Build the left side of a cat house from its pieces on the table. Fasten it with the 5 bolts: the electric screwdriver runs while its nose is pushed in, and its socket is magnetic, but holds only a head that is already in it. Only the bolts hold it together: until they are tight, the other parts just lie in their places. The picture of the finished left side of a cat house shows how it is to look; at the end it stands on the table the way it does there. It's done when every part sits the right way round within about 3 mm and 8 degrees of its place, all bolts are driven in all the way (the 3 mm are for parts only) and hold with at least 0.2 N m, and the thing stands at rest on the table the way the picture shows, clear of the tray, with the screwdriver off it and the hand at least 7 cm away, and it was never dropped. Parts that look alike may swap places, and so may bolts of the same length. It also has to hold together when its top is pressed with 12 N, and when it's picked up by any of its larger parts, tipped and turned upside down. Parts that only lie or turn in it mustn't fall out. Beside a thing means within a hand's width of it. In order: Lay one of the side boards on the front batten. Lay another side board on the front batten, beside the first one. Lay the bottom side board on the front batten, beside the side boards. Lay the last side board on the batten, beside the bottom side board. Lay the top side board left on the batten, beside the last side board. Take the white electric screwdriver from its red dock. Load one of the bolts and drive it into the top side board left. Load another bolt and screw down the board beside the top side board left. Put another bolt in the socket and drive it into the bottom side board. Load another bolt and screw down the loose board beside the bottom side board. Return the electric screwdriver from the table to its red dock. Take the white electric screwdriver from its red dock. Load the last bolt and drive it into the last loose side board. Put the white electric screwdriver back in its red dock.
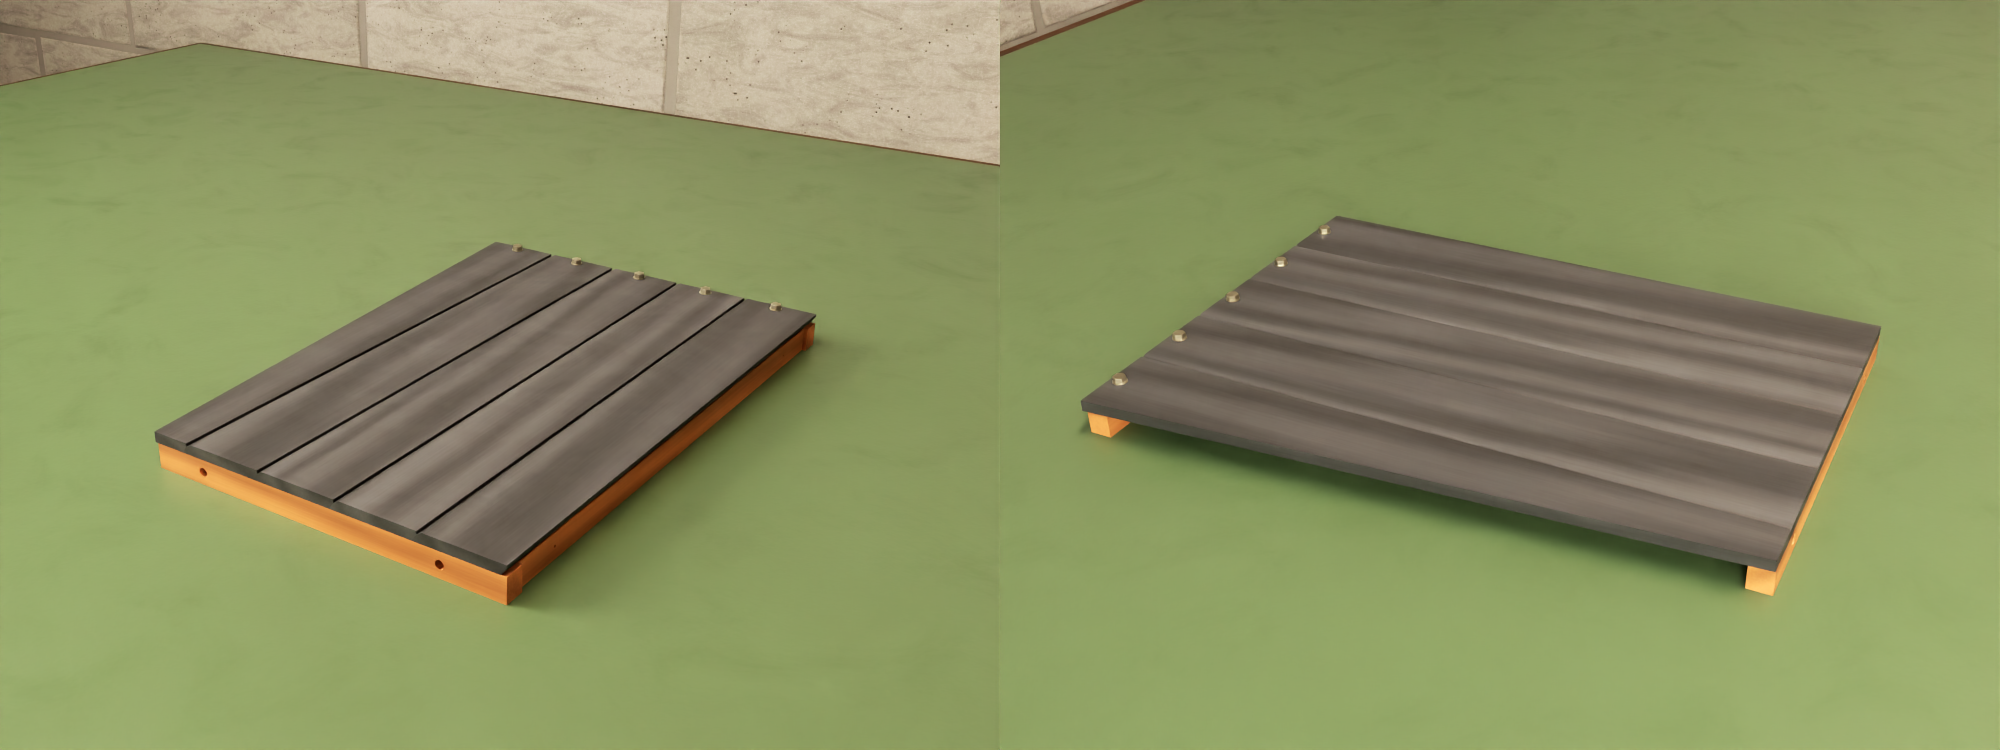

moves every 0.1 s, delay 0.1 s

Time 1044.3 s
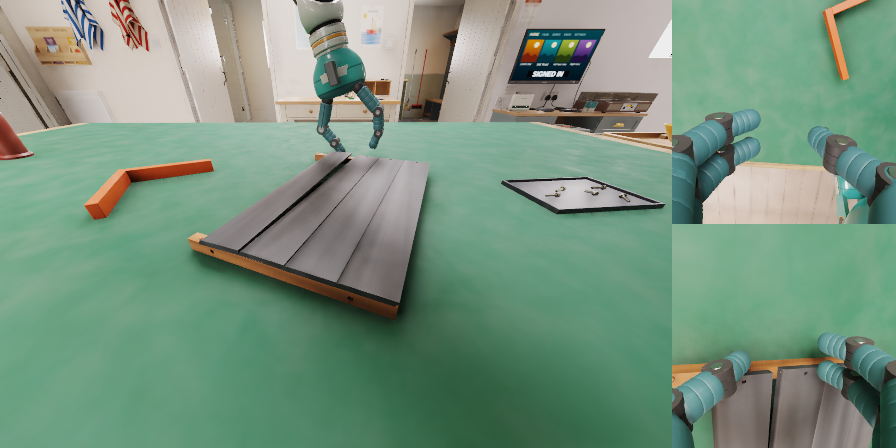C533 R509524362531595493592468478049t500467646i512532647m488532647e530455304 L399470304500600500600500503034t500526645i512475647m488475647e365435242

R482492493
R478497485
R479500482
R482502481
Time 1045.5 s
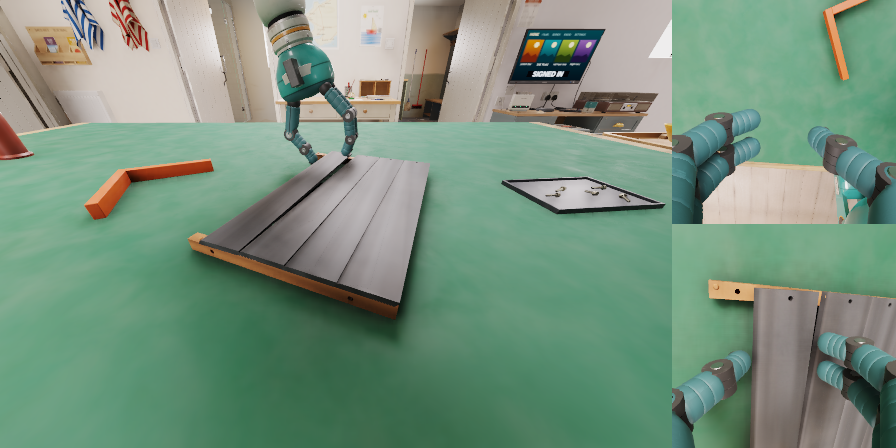C533 R497525349531595493592468478049t500467646i512532647m488532647e529447303 L399470304500600500600500503034t500526645i512475647m488475647e365435242

R504500499
R504502498
R503498500
R503500498
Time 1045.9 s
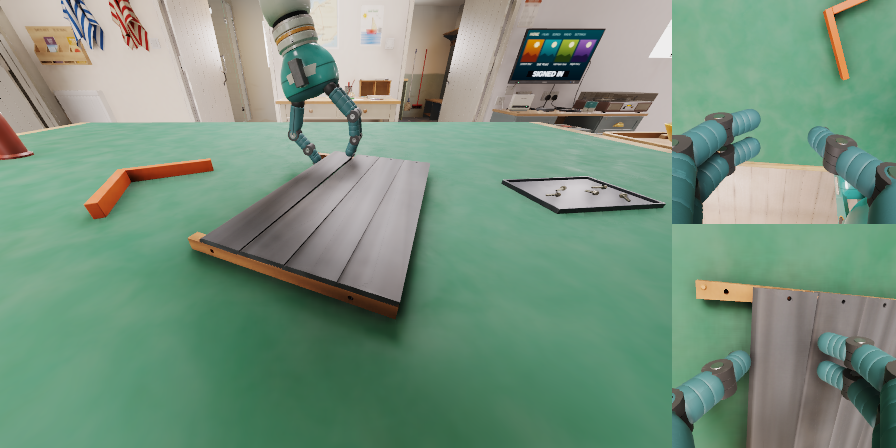C533 R499525349531595493592468478049t500467646i512532647m488532647e531445304 L399469304500600500600500503034t500526645i512475647m488475647e365435242

R503500498
hold
hold
hold
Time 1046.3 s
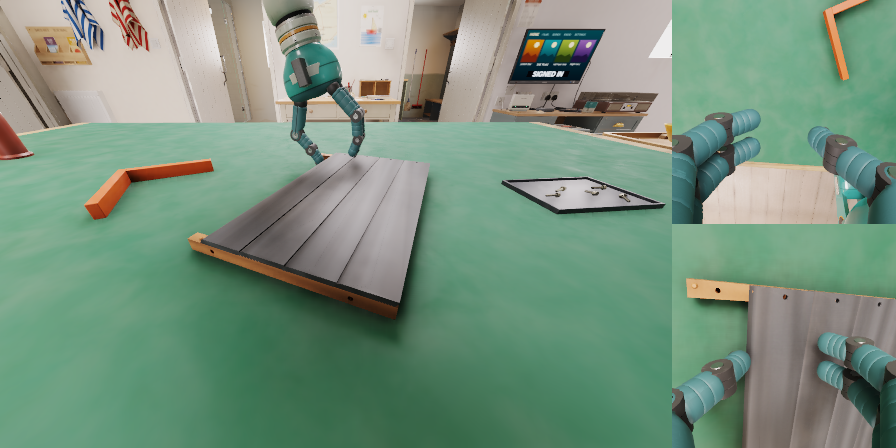C533 R499525348531595493592468478049t500467646i512532647m488532647e532445304 L399470304500600500600500503034t500526645i512475647m488475647e365435242

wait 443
R499497500 L503501500500501500500t500494500i500505500m500507500
R497490501 L510503499500504500500t500490500m500510500
R496479502 L520505498500507500500t500495500i500505500m500505500
R496467502e495484495 L530508497500511500500t500495500i500505500m500505500
R502462499 L539510496500514500500i500505500e505498517
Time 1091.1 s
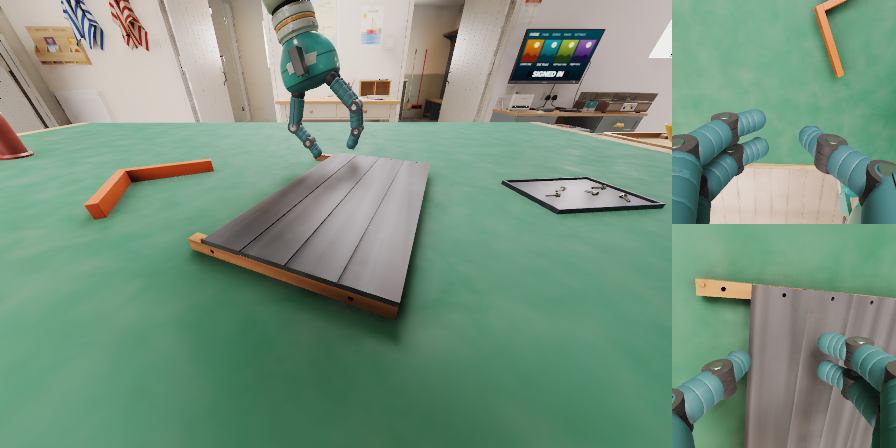C533 R498519349531595493592468478049t500467646i512532647m488532647e531441302 L405471304500600500600500496021t500519645i512480647m488482647e366435245

R517468492500500501500 L545512494500516500500t500497499i500502499m500503499
R533477486501500503500 L548513494500517500500t500492497i500506498m500507498
R544489481501500504500 L550514494500517500500t500487495i500509496m500510496
R548492479500500504500 L549513494500517499500t500489496i500508497m500509497
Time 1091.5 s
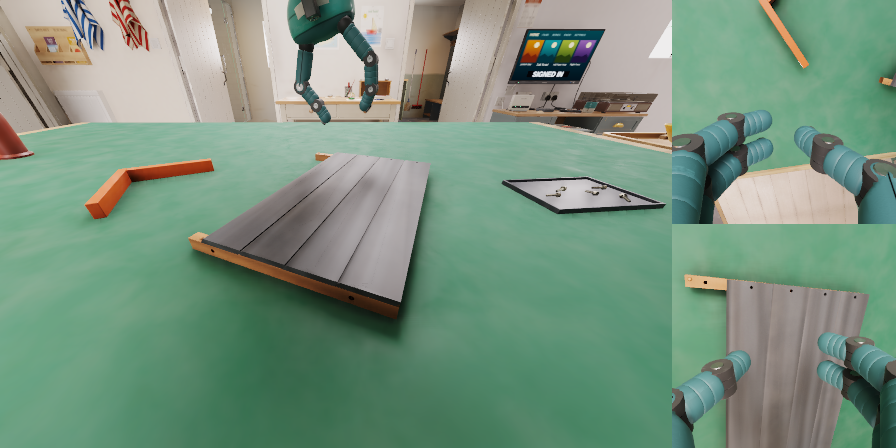C533 R508507345528596494593471478049t500467646i512532647m488532647e547425301 L425477301499600501596501471009t500513644i512485646m488487645e370434256

R548493478500500504500 L549513495499517499500t500506503i500498502m500496502
R547493478500500504500e554475485 L549514496499518500500e522495538
R547492479500500504500 L549514496500518500500
R547492479500500504500 L548513495500517499500
